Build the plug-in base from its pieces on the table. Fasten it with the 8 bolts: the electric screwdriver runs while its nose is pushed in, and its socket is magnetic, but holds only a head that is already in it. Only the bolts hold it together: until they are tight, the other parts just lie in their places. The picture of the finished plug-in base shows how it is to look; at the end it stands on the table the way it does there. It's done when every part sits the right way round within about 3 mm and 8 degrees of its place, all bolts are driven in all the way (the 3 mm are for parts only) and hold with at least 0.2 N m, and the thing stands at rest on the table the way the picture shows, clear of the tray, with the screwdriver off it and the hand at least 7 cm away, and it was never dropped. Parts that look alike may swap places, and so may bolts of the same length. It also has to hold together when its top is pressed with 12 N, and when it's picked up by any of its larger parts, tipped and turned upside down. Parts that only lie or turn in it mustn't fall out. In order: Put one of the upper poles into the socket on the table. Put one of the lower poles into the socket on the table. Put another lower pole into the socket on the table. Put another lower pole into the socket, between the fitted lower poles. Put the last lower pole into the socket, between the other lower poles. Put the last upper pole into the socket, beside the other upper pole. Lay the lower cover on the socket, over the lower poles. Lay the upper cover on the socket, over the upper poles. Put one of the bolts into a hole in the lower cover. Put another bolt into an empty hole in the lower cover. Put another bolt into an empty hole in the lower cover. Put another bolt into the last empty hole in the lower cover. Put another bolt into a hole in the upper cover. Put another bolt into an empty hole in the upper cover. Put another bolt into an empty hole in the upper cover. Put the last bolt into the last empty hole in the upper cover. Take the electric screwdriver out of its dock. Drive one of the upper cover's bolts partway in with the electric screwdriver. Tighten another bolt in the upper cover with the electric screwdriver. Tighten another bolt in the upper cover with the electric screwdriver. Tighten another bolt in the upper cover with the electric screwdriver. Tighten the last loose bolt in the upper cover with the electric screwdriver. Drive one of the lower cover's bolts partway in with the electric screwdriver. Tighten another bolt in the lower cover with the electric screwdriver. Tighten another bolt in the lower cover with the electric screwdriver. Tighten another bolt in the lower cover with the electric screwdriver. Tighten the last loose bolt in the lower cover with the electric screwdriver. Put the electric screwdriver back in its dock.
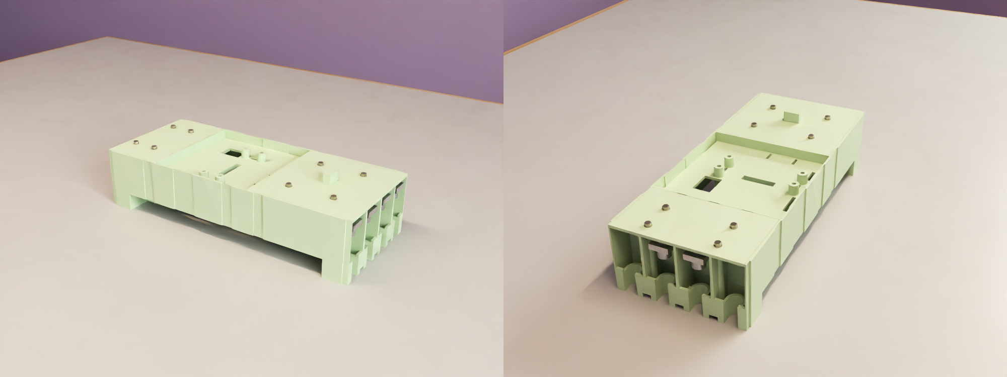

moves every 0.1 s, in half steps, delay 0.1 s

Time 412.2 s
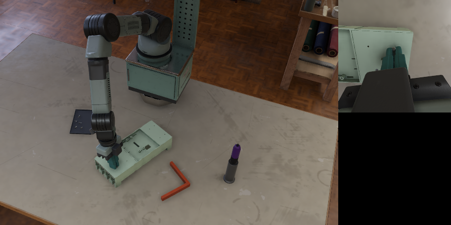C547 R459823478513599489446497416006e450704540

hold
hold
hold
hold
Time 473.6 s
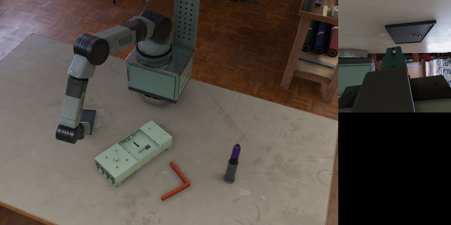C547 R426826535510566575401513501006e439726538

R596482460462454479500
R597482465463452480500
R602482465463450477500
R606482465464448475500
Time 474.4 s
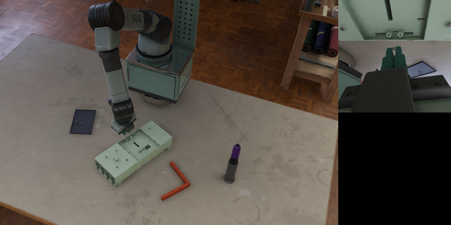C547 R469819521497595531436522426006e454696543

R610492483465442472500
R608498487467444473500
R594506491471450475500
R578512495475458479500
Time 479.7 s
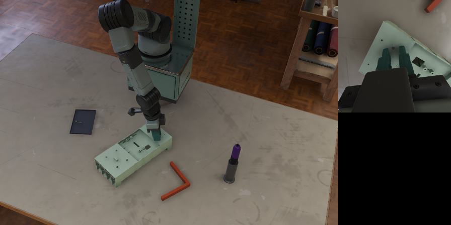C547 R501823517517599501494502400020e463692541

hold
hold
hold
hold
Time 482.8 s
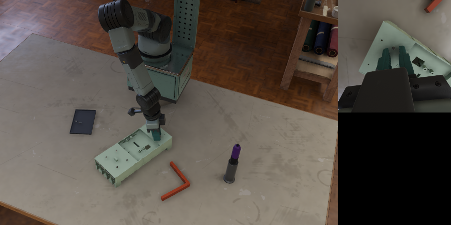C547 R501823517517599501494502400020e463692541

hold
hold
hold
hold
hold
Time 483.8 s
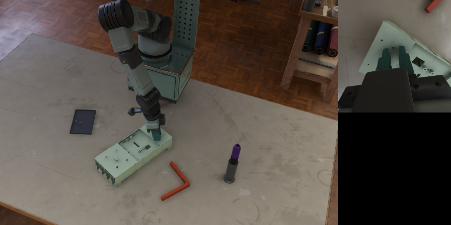C547 R501823517517599501494502400020e463692541

hold
hold
hold
hold
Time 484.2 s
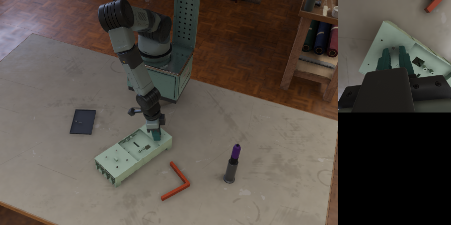C547 R501823517517599501494502400020e463692541

hold
hold
hold
hold
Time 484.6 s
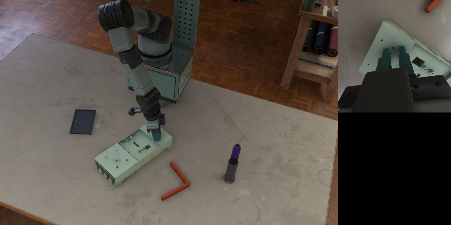C547 R501823517517599501494502400020e463692541

hold
hold
hold
hold
hold
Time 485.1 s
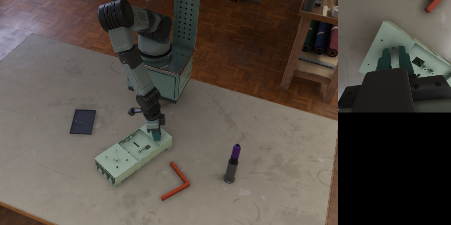C547 R501823517517599501494502400020e463692541

hold
hold
hold
hold
hold
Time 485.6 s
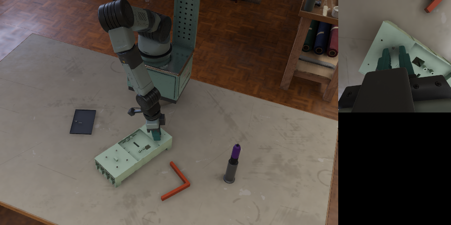C547 R501823517517599501494502400020e463692541

hold
hold
hold
R497496501
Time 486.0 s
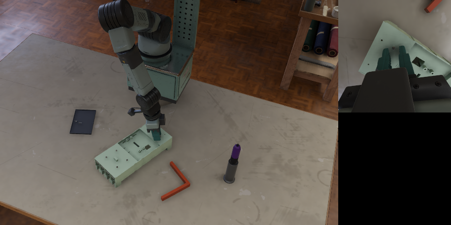C547 R501823517517599501494502400020e463692541

R493484501
R483474502503502504505
R459470507508506514500
R436474512513510521500
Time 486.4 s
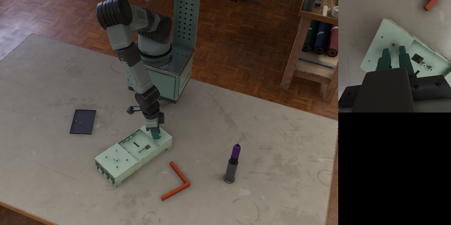C547 R499820518516599501493503400020e461691543

R411484517518514529497
R398496519520516534500
R393504520520516538500
R396508522518516538500
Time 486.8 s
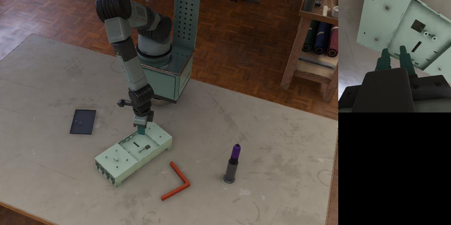C547 R482817521497599512482512402022e461687546

R397510529518514538500
R396512534515514538500
R398514535514514540500e510526474
R395516536514514540500
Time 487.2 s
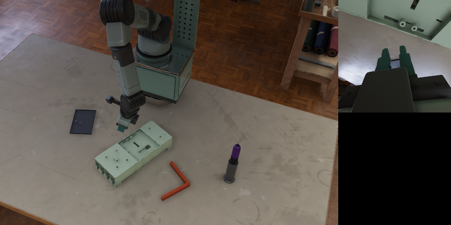C547 R460819527474593526468517407022e464690542

R393518539514514540500
R399518542512512541500
R405516543510510540500
R407516544510510540500
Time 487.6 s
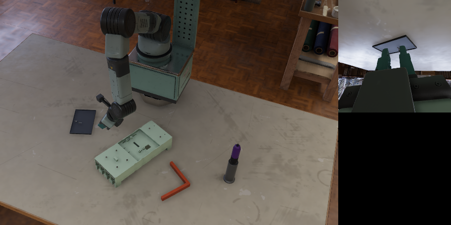C547 R439822534453579538454515412022e465697536

R407520547509510542500
R413526550508508539500
R419532547507506536500e493580467
R431534542507504529500
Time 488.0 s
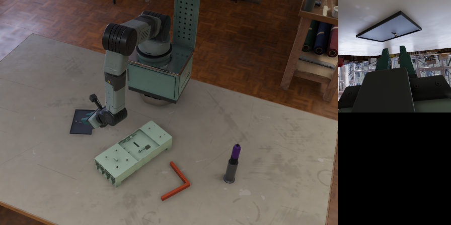C547 R420826544436561547445506417022e466710528

R451534530504502518500
R473528519501500510500
R487518511
R495508504
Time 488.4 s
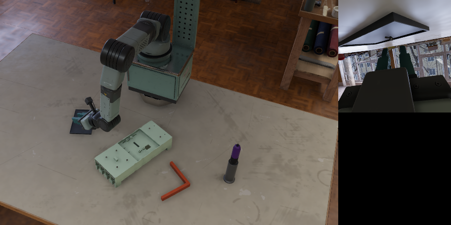C547 R409833551429549550442500418022e464723525

R499502502
hold
hold
hold
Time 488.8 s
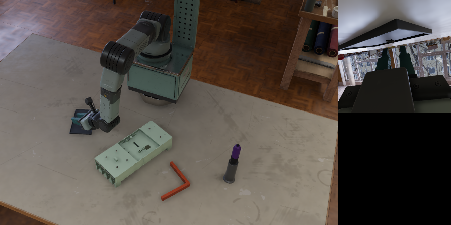C547 R408834552428549550443500418022e464725524

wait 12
R500500500500500500490
hold
R500502500
R499506502
R498508503
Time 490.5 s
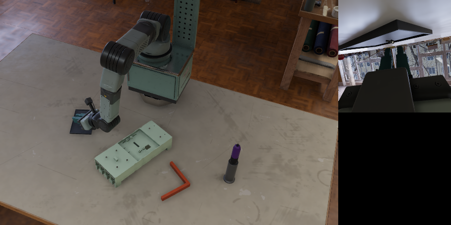C547 R408834552428549550443500418012e464725524

R495508504
R494510503
R495510504
R497510505
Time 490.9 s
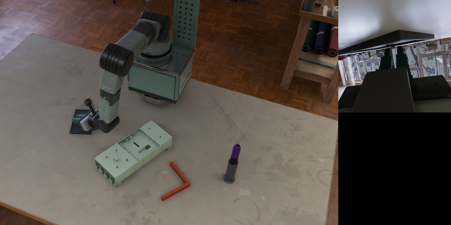C547 R407836553428549550443500418012e463727524

R497506505
hold
hold
R500500500500500500497
hold
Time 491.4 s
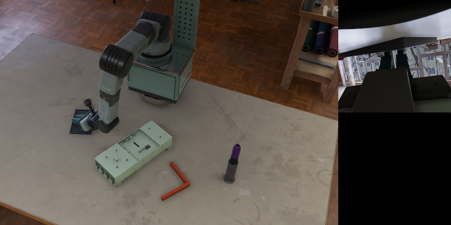C547 R407837553428549550443500418012e463728524

hold
hold
R500500500500500500492
hold
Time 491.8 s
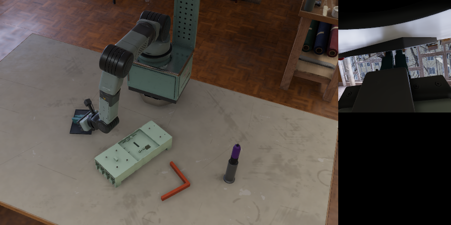C547 R407837553428549550443500418007e462728524

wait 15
R498500499
R499496497
R502484497501500498500
R507472492503496495500
R523464479506484485500
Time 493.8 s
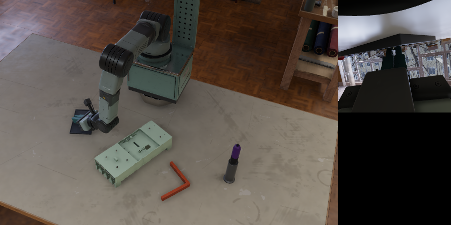C547 R407836553429549550443500418006e463727524

R543462460510472474500
R564462446515460465500
R580464439519452458500
R588472441523446455500
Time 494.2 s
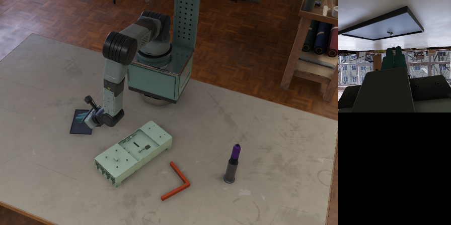C547 R415828546429558541460515409006e467713527

R593476444524442454500
R601480451525436455500
R606482458527434456500e514442533
R608484466527432456500
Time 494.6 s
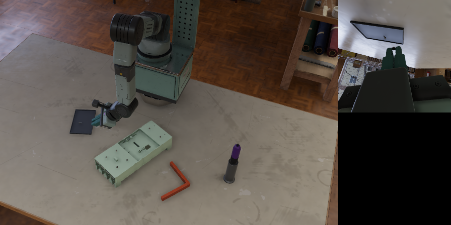C547 R435822534437574523509536407006e473698533

R610484472529430457500
R612486480528426458500
R612488487528424458500
R612490496530422459500
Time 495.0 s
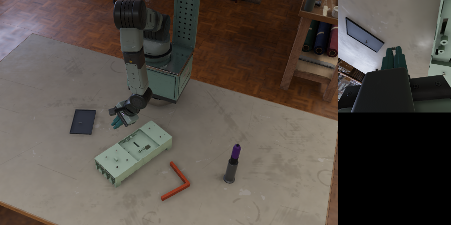C547 R458819528453588511564542435006e475688539

R615490500530420459500
R612494508530418459500
R602500514527418460500
R591510518524426465500
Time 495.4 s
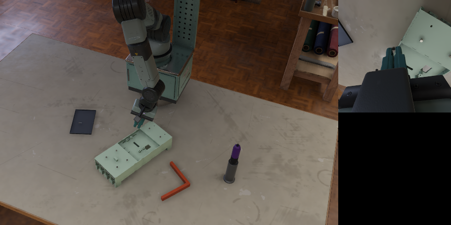C547 R482817528474596509596527491006e473685543

R576518520521438470500
R549522516513460480500
R523522508506482490500
R507514504502494497500
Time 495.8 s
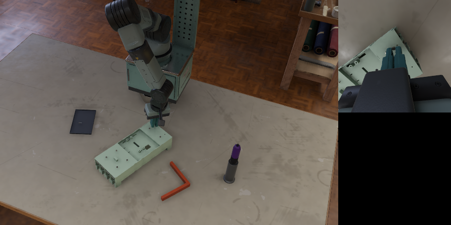C547 R497819532489598515593505536006e468690540

R501506498
hold
hold
hold
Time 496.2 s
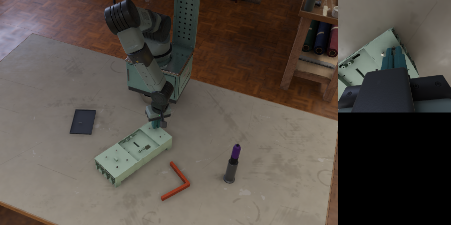C547 R498821532490598515592504539006e468692539

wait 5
R498502499
R498506499
R498506499
R498506499
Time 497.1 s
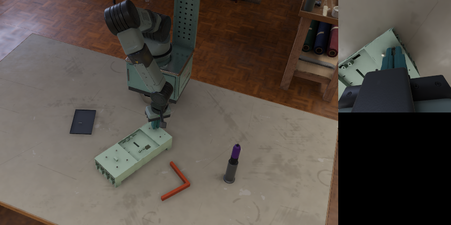C547 R498822532490598515592504538006e468692538

hold
hold
R500502500
hold
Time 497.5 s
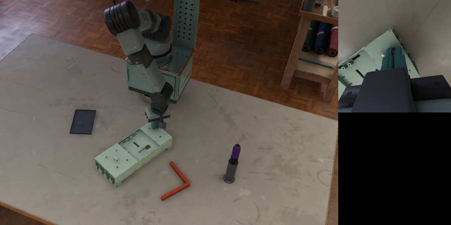C547 R498822532490598516592504538006e468693538

R499500502
R499502502
R500502500
R501504498
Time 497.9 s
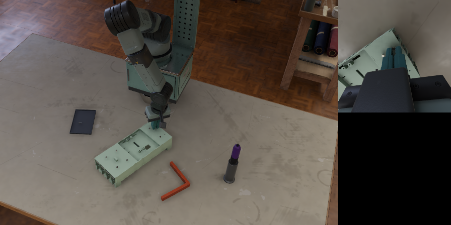C547 R498822532490598515592504538006e468693538

hold
hold
hold
hold
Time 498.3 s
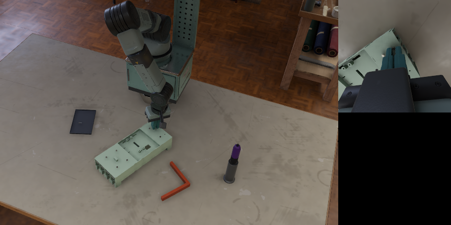C547 R498822532489598516592504538006e468693538

hold
R502502497
R504502497
R504502497
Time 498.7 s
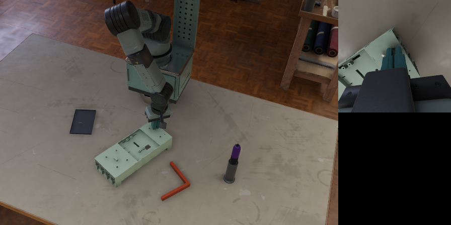C547 R498822532490598516592504538006e468693538

R501502498
R500502500
R499500502
hold
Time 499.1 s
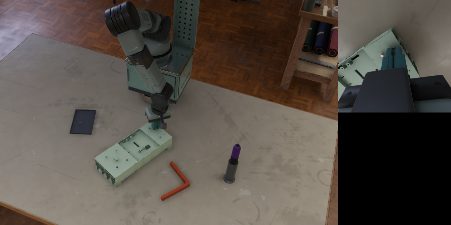C547 R498823532490598515592504538006e468693538

R498500499
R499500497
R502500497
hold
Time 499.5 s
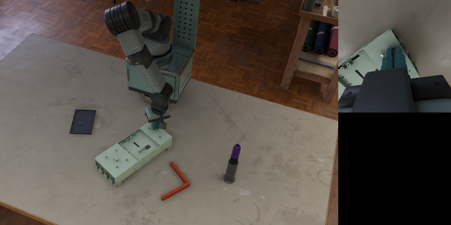C547 R498823532490598515592504538006e468693538

hold
R501500498
hold
hold
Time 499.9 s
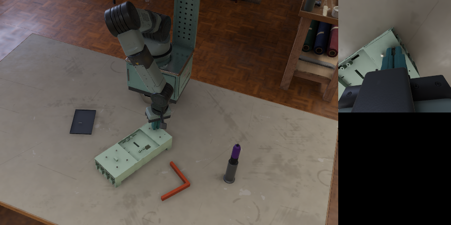C547 R498823531490598516592504538006e468693537

hold
R500500500
R500502500
hold
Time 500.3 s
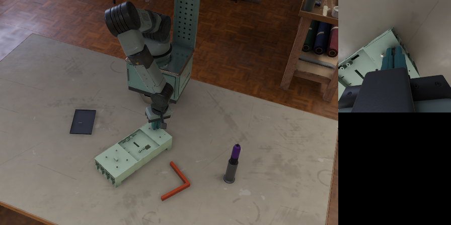C547 R498823531490598515592504538006e468693538

hold
R500500500
hold
hold
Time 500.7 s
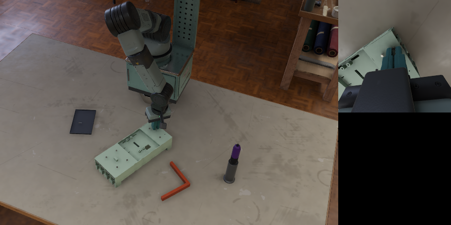C547 R498823531490598515592504538006e468693538

hold
hold
hold
R500500500500500500514
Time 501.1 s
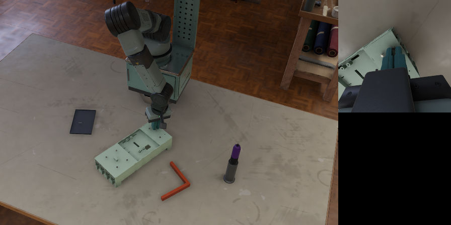C547 R498823531490598515592504538006e468693538

hold
hold
hold
hold
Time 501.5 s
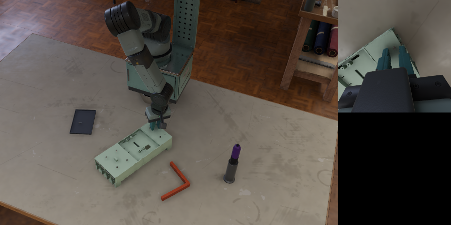C547 R498823531490598515592504538020e468693538

hold
hold
hold
hold
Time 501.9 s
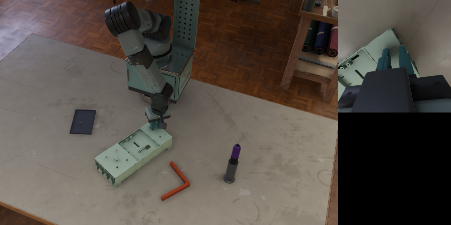C547 R498823531490598515592504538020e468693538

hold
hold
hold
hold
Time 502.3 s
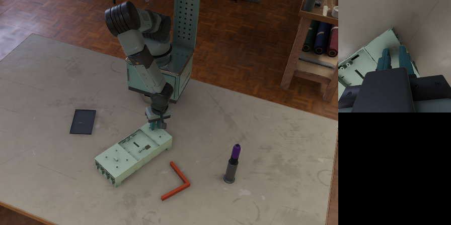C547 R498823531490598515592504538020e468693538

hold
hold
hold
hold
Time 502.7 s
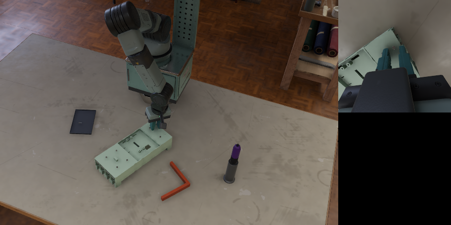C547 R498823531490598515592504538020e468693538

hold
hold
hold
hold
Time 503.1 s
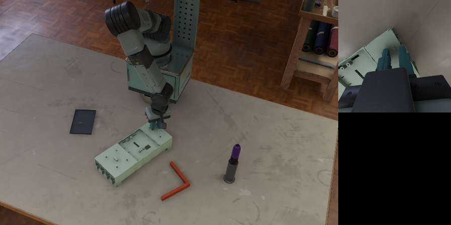C547 R498823531490598515592504538020e468693538

hold
hold
hold
hold
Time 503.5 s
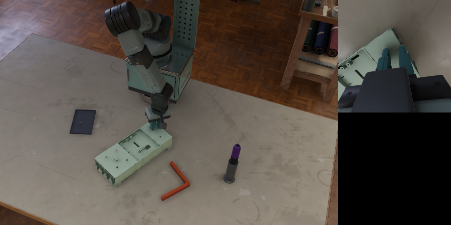C547 R498823531490598515592504538020e468693538

hold
hold
hold
hold
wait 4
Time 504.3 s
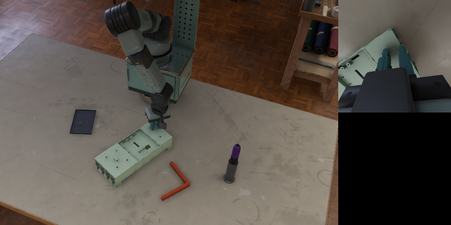C547 R498823531490598515592504538020e468693538

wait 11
R500500500
R500498500
R498490499500502500500
R497478496500508500500
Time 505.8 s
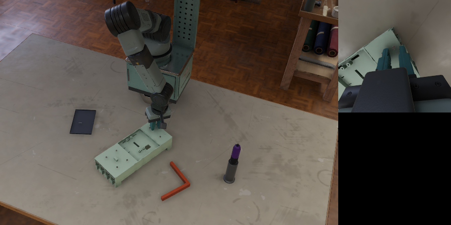C547 R498823531490598515592504538020e468693538

R488472489499524497505
R476472477499546497500
R465478469500570496500
R456488468503584495500
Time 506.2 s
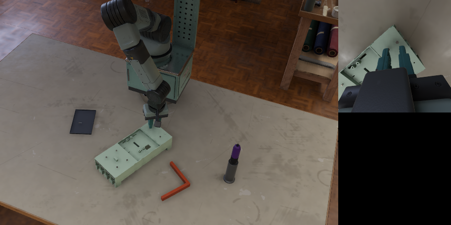C547 R495818529494598516598503521022e464690542

R450496467505594496497
R447500468509596496500
R445504472512594495500
R445504476515594497500
